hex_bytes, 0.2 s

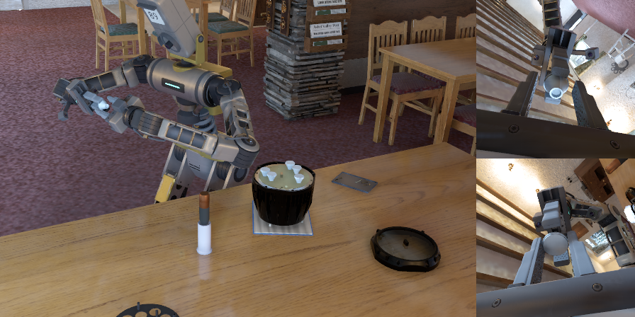R -405 599 1598, 74 -1 -67, 34 87 37, 31. L -393 600 1589, -75 0 66, -57 50 -65, 46. Base. Camera 991, 1 44 90, 100 -2 0

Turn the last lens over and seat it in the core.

800800800800800800FFF8027FC77D800800800960800800800
